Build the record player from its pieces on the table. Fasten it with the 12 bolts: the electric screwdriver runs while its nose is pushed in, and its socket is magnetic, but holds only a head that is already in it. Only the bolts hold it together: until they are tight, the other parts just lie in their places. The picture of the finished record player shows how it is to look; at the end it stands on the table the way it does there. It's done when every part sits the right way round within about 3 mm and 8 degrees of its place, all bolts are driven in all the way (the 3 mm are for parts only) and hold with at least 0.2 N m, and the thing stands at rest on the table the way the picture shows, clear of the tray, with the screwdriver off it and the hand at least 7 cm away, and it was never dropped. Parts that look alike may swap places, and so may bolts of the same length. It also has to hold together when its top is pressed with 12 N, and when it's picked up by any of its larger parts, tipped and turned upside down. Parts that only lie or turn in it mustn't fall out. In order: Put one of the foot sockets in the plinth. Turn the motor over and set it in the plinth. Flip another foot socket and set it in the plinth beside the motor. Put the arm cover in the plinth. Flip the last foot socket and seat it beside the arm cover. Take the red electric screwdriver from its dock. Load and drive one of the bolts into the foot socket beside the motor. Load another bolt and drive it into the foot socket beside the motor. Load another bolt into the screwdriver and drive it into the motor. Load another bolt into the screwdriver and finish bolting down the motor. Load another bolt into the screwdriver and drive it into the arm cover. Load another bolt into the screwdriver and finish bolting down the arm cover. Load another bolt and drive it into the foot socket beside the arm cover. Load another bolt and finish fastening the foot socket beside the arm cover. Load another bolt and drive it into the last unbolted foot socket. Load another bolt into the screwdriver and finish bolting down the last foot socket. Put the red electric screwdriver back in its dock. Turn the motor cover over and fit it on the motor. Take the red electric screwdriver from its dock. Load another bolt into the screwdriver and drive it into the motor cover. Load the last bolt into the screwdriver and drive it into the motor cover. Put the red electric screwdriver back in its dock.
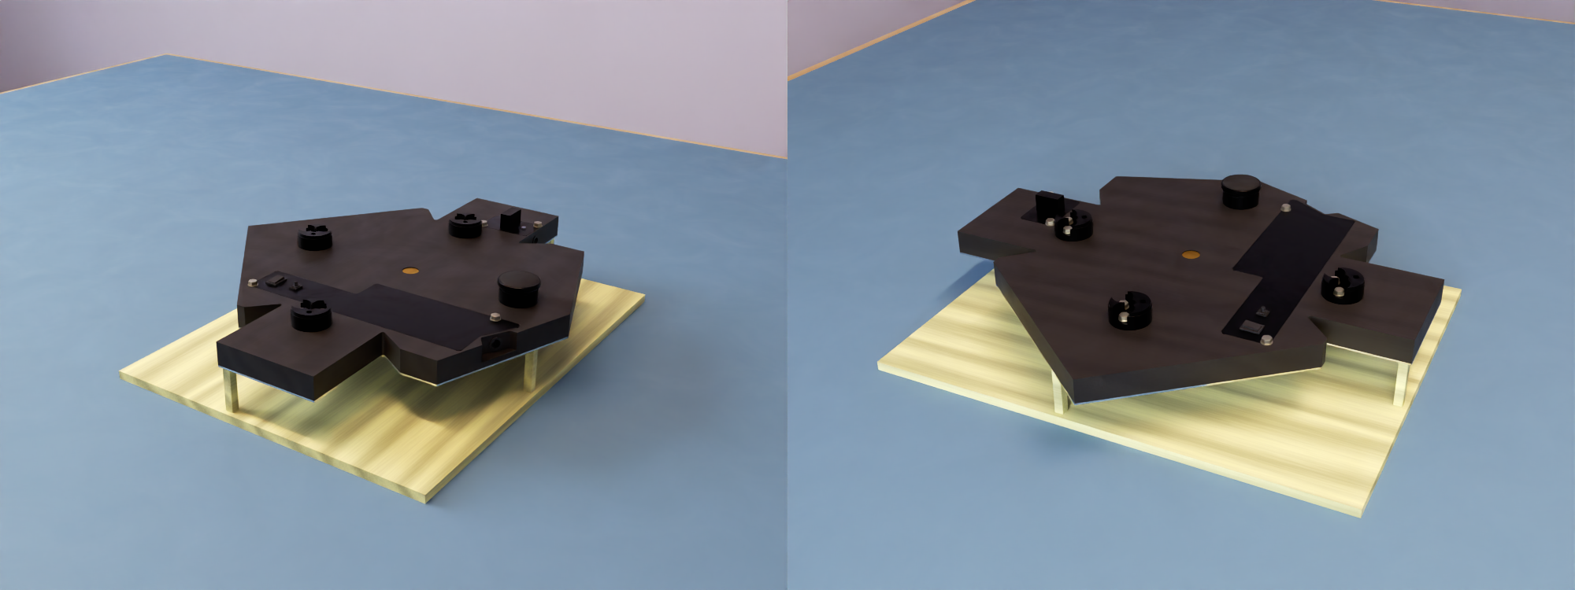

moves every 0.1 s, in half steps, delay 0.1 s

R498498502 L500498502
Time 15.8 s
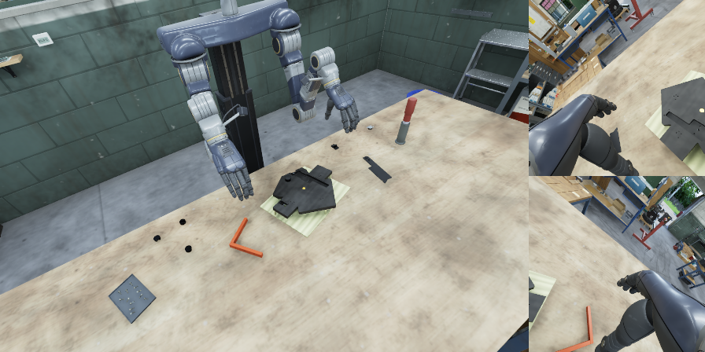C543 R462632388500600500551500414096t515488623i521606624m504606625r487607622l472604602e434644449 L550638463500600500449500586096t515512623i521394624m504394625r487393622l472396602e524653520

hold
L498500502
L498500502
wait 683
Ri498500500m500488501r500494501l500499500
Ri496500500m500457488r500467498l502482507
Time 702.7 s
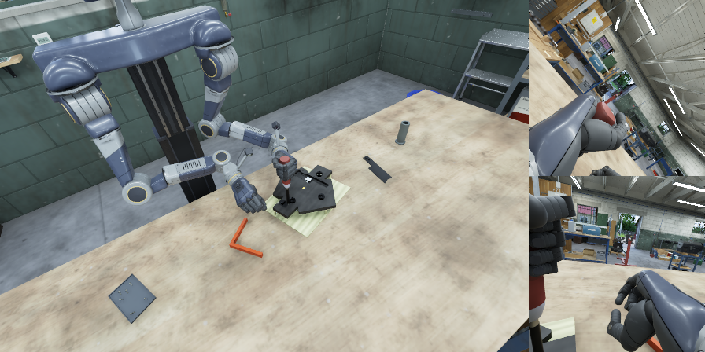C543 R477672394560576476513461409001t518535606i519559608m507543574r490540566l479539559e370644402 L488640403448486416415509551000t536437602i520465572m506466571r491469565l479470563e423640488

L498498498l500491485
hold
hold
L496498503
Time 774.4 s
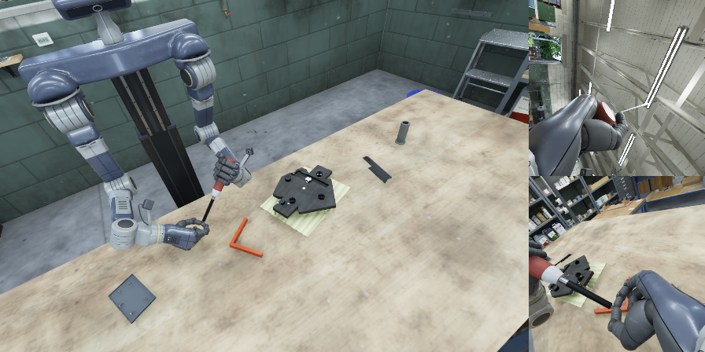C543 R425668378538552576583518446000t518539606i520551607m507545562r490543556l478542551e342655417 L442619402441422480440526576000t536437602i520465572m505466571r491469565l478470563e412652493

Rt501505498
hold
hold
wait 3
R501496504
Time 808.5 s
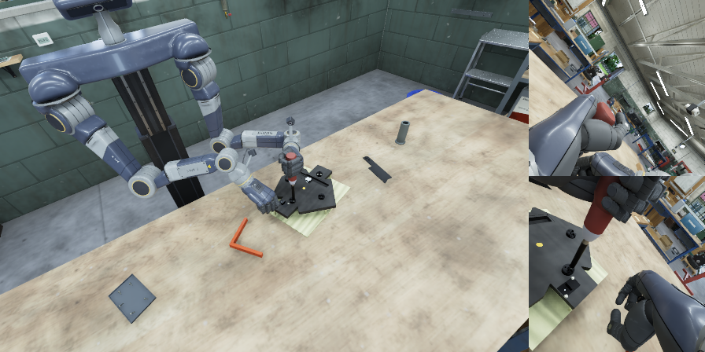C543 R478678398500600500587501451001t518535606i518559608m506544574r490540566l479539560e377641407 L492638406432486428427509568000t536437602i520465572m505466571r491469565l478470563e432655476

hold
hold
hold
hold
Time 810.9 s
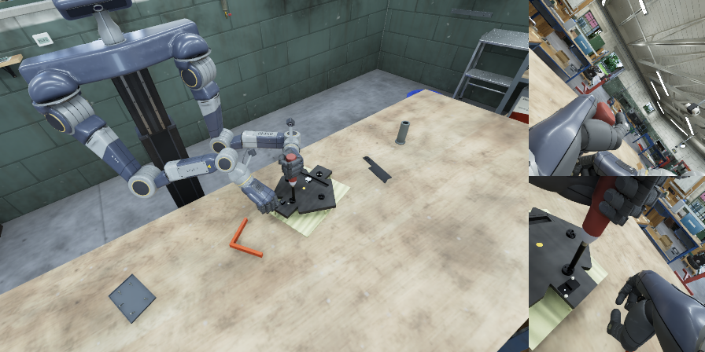C543 R477678398500600500587500451001t518535606i518559608m506544574r490540566l479539560e377641407 L492640406432486428427509568000t536437602i520465572m506466571r491469565l478470563e432655476

hold
hold
hold
hold
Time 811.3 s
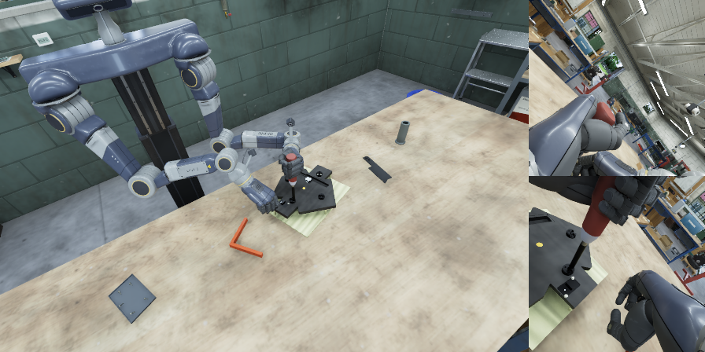C543 R478678398500600500587501451001t518535606i518559608m506544574r490540566l479539560e377641407 L492639406432486428427509568000t536437602i520465572m506466571r491469565l478470563e432655476

hold
hold
hold
hold
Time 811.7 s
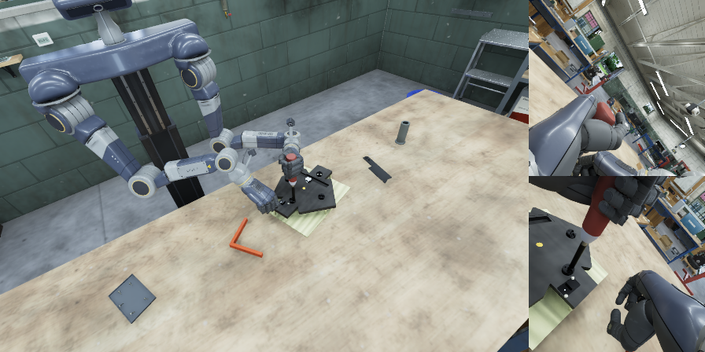C543 R478678398500600500587500451001t518535606i518559608m506544574r490540566l479539560e377641407 L492639406432486428427509568000t536437602i520465572m506466571r491469565l478470563e432655476

hold
L498504502
hold
L498506500498500502500
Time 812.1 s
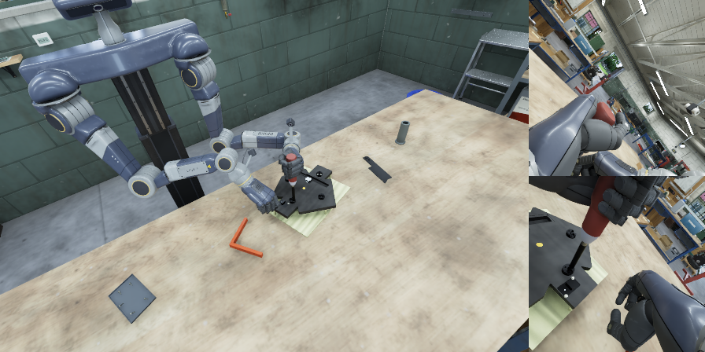C543 R477678398500600500587500451001t518535606i518559608m506544574r490540566l479539560e377641407 L492640406432486428427509568000t536437602i520465572m506466571r491469565l478470563e432655476

hold
hold
L498506500
hold
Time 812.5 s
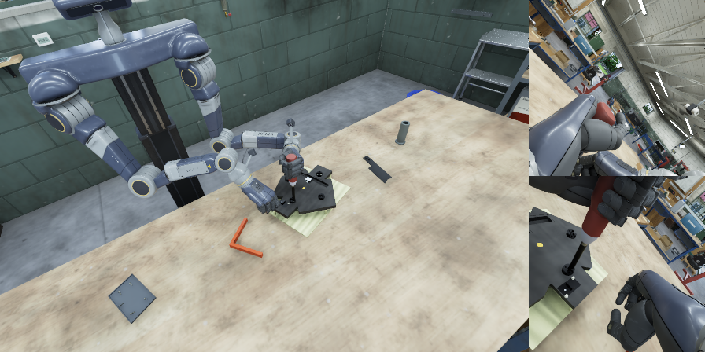C543 R477678398500600500587500451001t518535606i518559608m506544574r490540566l479539560e377641407 L492640406432486428427509568000t536437602i520465572m506466571r491469565l479470563e432655476

L498506500498500502500
hold
Lr498488488
hold
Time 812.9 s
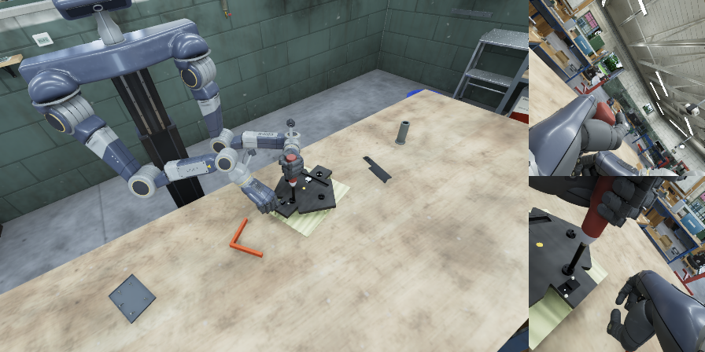C543 R477678398500600500587500451001t518535606i518559608m506544574r490540566l479539560e377641407 L492640406432486428427509568000t536437602i520465572m506466571r491469565l479470563e432655476

Li501490486
hold
L498506500
L498508500
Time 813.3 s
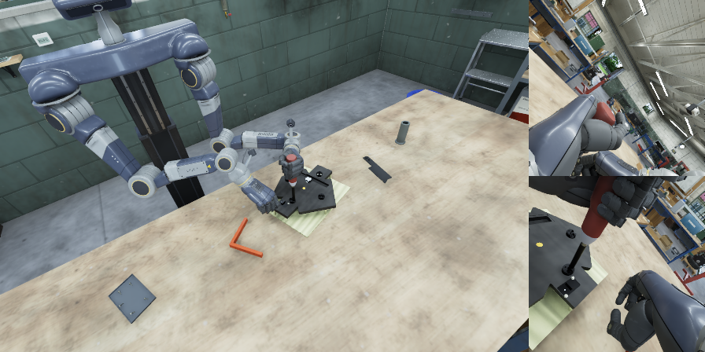C543 R477678398500600500587500451001t518535606i518559608m506544574r490540566l479539560e377641407 L492640406432486428427509568000t536437602i519465572m506466571r491470565l478470563e432655475

hold
hold
Li501491485
L498508500
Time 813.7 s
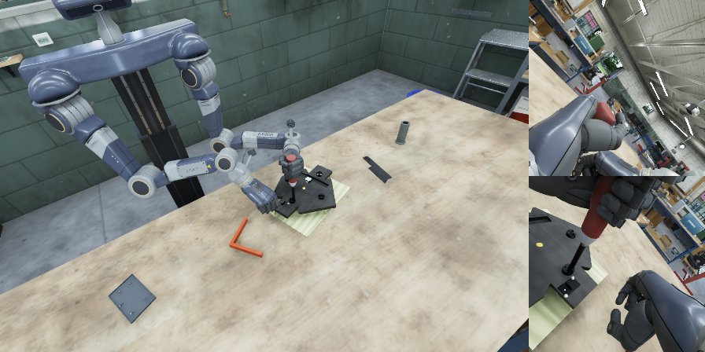C543 R477678398500600500587500451001t518535606i518559608m506544574r490540566l479539560e377641407 L492641406432486428427509568000t536437602i519465572m506466571r491470565l478470563e432655475

hold
hold
Ll500491485
hold
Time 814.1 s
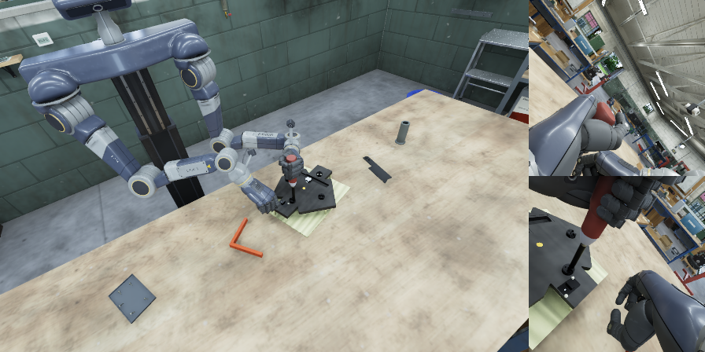C543 R477678398500600500587500451001t518535606i518559608m506544574r490540566l479539560e377641407 L492641406432486428427509568000t536437602i519465572m506466571r491470565l478470563e432655475

Li502491485
hold
hold
hold
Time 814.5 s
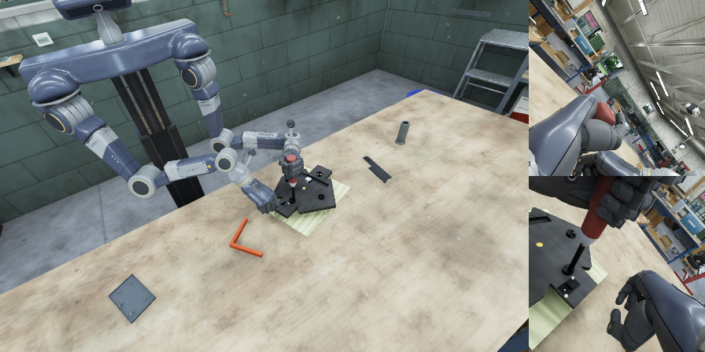C543 R477678398500600500587500451001t518535606i518559608m506544574r490540566l479539560e377641407 L492641406432486428427509568000t536437602i520465572m506466571r491470565l478470563e432655476

hold
hold
L498508502r499487488
hold
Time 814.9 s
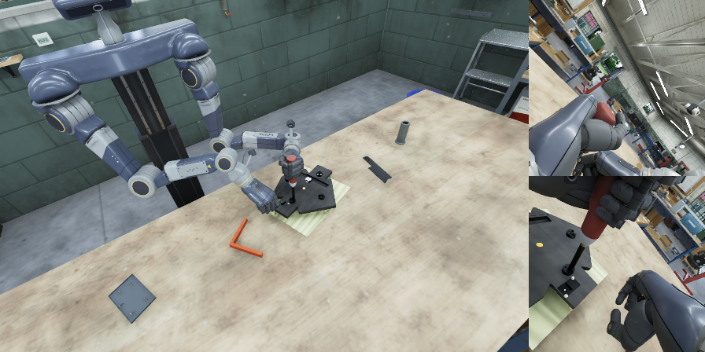C543 R477678398500600500587500451001t518535606i518559608m506544574r490540566l479539560e377641407 L492641406432486428427509568000t536437602i520465572m506466571r491469565l478470563e432655475

L498506500
R492498497500504498500
R481498493500508498500
R463500481498514498500
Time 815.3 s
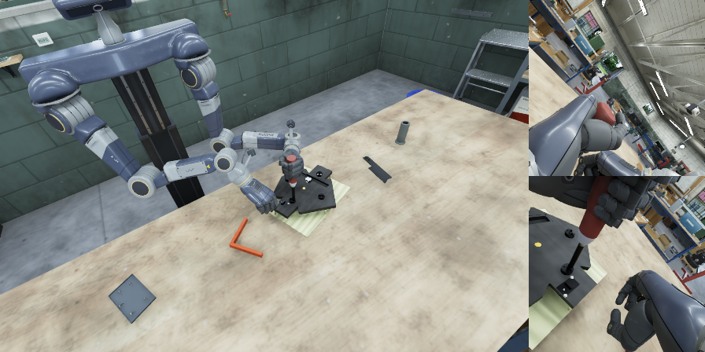C543 R476678398500600500586500449001t518535606i518559608m506544574r490540566l479539560e375642408 L492641406432485428427509568000t536437602i520465572m506466571r491469565l478470563e432655475

R443500468498522498500 Li501491485
R427500460497530496500 L496506501
R419498457497536494500
R412498454497540494500 L498506500
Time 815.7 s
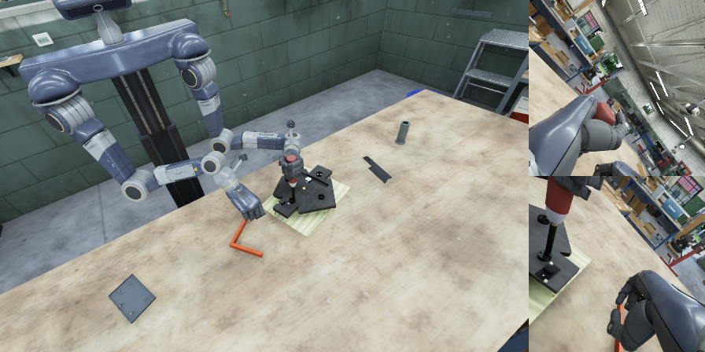C543 R461678389504600498573496432001t518535606i518559608m506544574r490540566l479539560e364649410 L492641406432486428427509568000t536437602i519465572m506466571r491469565l478470563e432655476

R410498453497542496500
R408500453495540497500 L498508500
R406498453495540497500
R404498453497540496500
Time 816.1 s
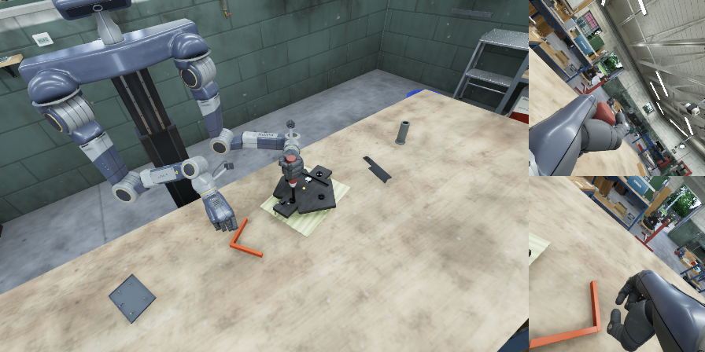C543 R441678379506600494548492413001t518535606i518559608m506544574r490540566l479539560e351653415 L492641406432486428427509568000t536437602i519465572m506466571r491469565l478470563e432655475

R402502452497540496500
R404504453495540497500
R410500455495540497500 Lm499488488
R410498453497540496500
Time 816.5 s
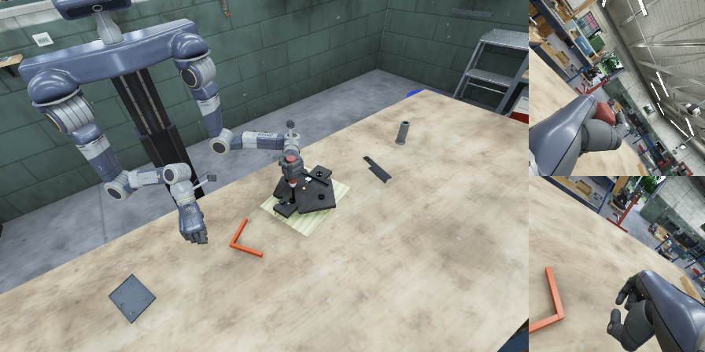C543 R421678368508599490520489403001t518535606i518559608m506544574r490540566l479539560e340655422 L492642406432486428427509567000t536437602i519465572m505466571r491469565l478470563e432655476

R408502451497540496500
R408504449495540497500
R409502447495540495500
R410500449495540495500
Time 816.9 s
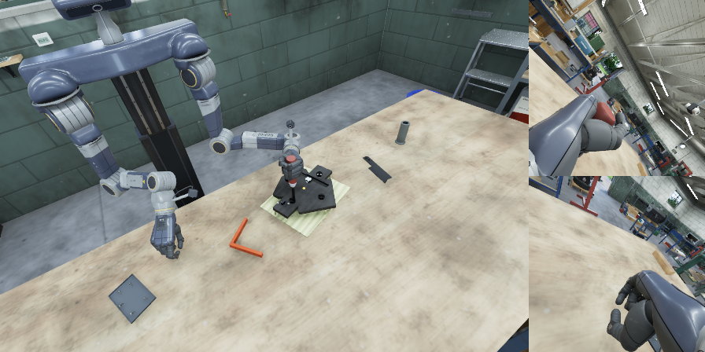C543 R400678356508599485489486402001t518535606i518559608m506544574r490540566l479539560e333655427 L492642406432486428427509568000t536437602i519465572m505466571r491469565l478470563e432655475

R408500453497540496500 Li502491484m500488488
R411502459497542496500
R419506459495546495500
R430514464495552495500 Ll500491484
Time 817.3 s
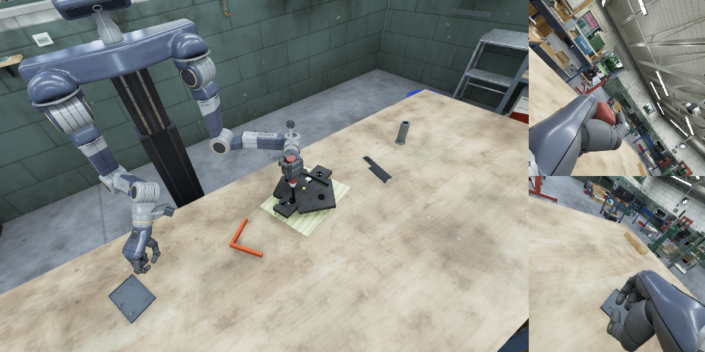C543 R381679346506598481457485411001t518535606i518559608m506544574r490540566l479539560e332655430 L492642406432486428427509568000t536437602i520465572m505466571r491469565l478470563e432655476

R443520470495556495500
R456526476495560493500
R461532480495562493500
R463536481495564493500
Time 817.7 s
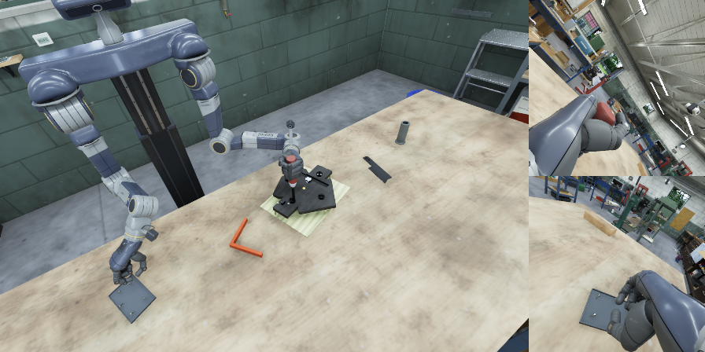C543 R370685340502597475422486439001t518535606i518559608m506544574r490540566l479539560e337655425 L492642406432486428427509568000t536437602i520465572m505466571r491469565l478470563e432655476

R463536483495564493500
R465534485495564493500
R467534485495564493500
R467534485495564493500
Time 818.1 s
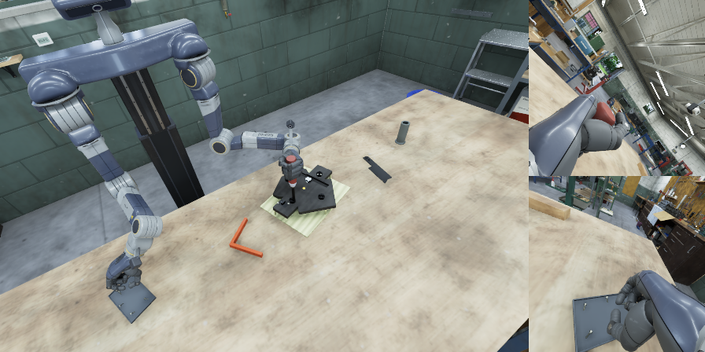C543 R362693336494596472402490484001t518535606i518559608m506544574r490540566l479539560e344654416 L492642406432486428427509568000t536437602i520465572m505466571r491469565l478470563e432655475

R467534485495564491500
R467530485497560490500
R471526484497552492500
R478520487497540496500
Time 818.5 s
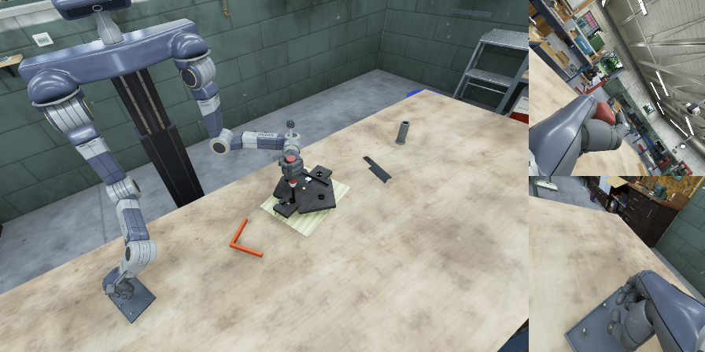C543 R355700332488596473404496529001t518535606i518559608m506544574r490540566l479539560e352651407 L492642406432486428427509568000t536437602i520465572m505466571r491469565l478470563e432655476

R485514492497526496500 Li501491484m500488487r498488487
R493508497498514498500
R498502500
hold
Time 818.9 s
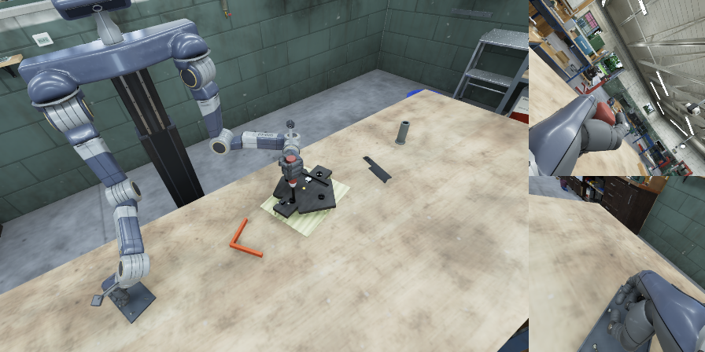C543 R353702331485595474409498542001t518535606i518559608m506544574r490540566l479539560e354650403 L491642406432486428427509568000t536437602i519465572m506467570r491470565l478470563e432655476

Lr498487488
hold
L500508502
hold
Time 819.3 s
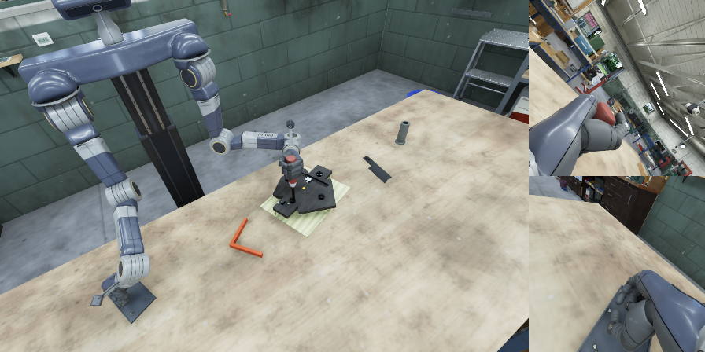C543 R353702331485595474409497542001t518535606i518559608m506544574r490540566l479539560e354650403 L491642406432486428427509568000t536437602i519465572m506467570r491470565l478470563e432655476

hold
Lr499487488
hold
Lm500487488
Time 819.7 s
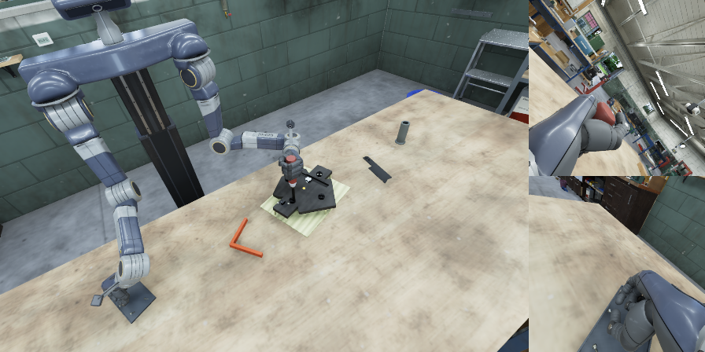C543 R353702331486595474409497542001t518535606i518559608m506544574r490540566l479539560e354650403 L492642406432486428427509568000t536437602i519465572m506467570r491470565l478470563e432655475

hold
Li502491485
hold
hold
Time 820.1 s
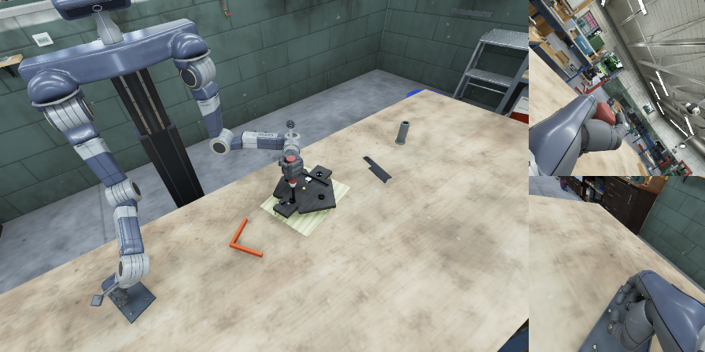C543 R353702331486595474409497542001t518535606i518559608m506544574r490540566l479539560e354650403 L492642406432486428427509568000t536437602i520465572m506466571r491470565l478470563e432655475

hold
Ll501490485
Lr498487489
R500506500500502500500
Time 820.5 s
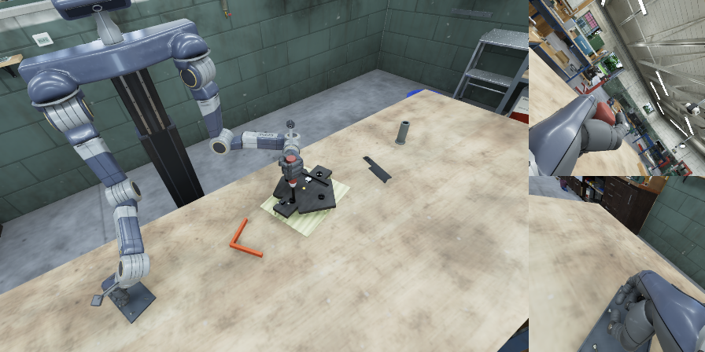C543 R353702331486595474409497542001t518535606i518559608m506544574r490540566l479539560e354650403 L492642406432486428427509568000t536437602i520465572m506466571r491470565l479470563e432655475

R500514500
R500520500500502498500 Lm499488488
R500522500500502498500 Ll500491485
R500516500
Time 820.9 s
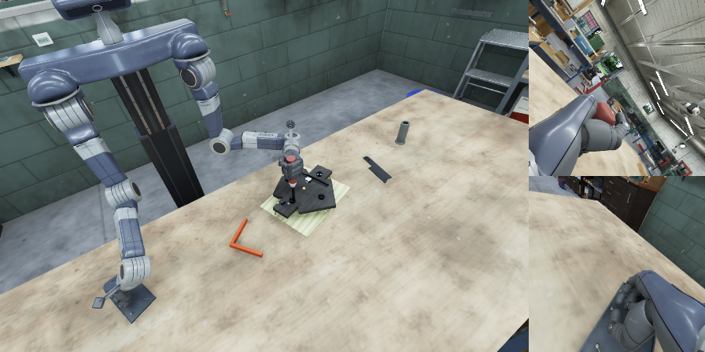C543 R353706331486596474410498543001t518535606i518559608m506544574r490540566l479539560e354649402 L492642406432486428427509568000t536437602i520465572m505466571r491469565l479470563e432655475

R502510500
Li501491485
R500500502 Lr499487488
hold
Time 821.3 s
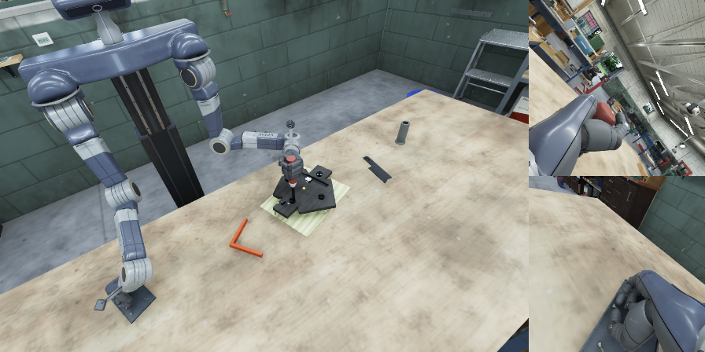C543 R353708331486596474410498543001t518536606i518559608m506544574r490540566l479539560e354649402 L492642406432486428427509568000t536437602i519465572m505466571r491469565l479470563e432655475

Rt499499500
Ll500491485
hold
Rt499500501
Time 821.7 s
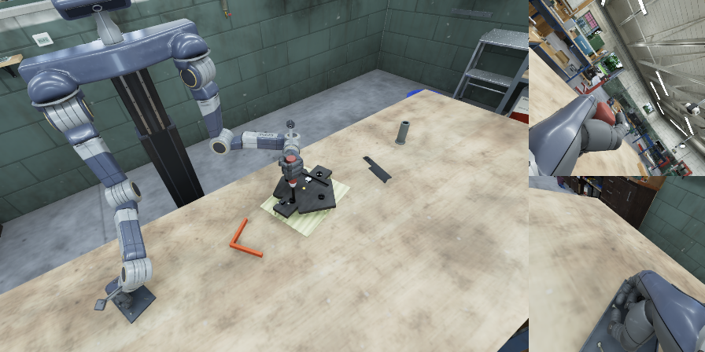C543 R353708331486596474410498543001t518535606i518559608m506544574r490540566l479539560e354649402 L491642406432486428427509568000t536437602i519465572m505466571r491469565l479470563e432655475

R500502500
R498506500
R498508500t500499501
hold
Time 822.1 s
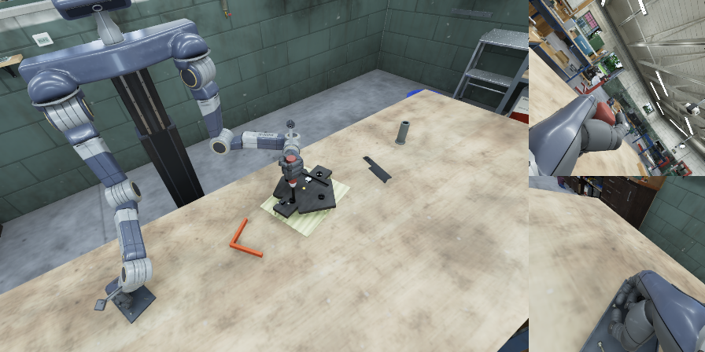C543 R353708330486596474410498543000t517536606i518559608m506544574r490540566l479539560e354649402 L492641406432486428427509568000t536437602i519465572m505466571r491469565l478470563e432655475

hold
Rt500498502
hold
Rt500503501i500495500
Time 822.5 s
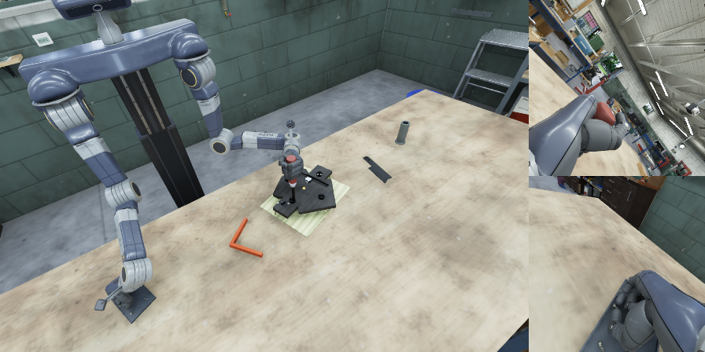C543 R353708330486596474410498543000t517536605i518559608m506544574r490540566l479539560e354649402 L492641406432486428427509568000t536437602i519465572m505466571r491469565l478470563e432655475

Lm500488488
R498506502
Rt500502501i500496500
Ri501496500
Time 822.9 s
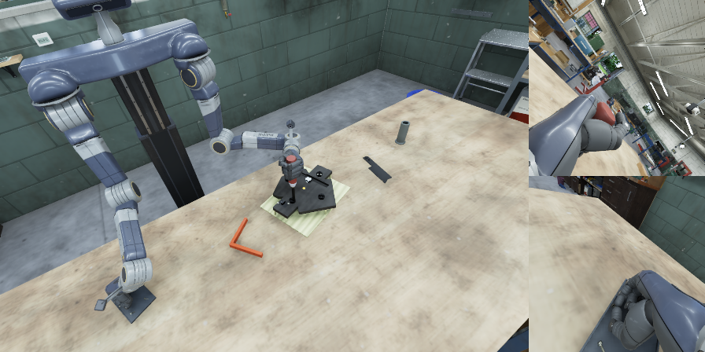C543 R353708330486596474410498543000t518539606i519554607m506544574r490540566l479539560e354649402 L492642406432486428427509568000t536437602i519465572m506466571r491469565l478470563e432655475

Rt500502501
R496504503t499500501i500498500
Rt500500499i500499499 Lr498487488
Rt500503498i500497498m500500497r500500497l501500498
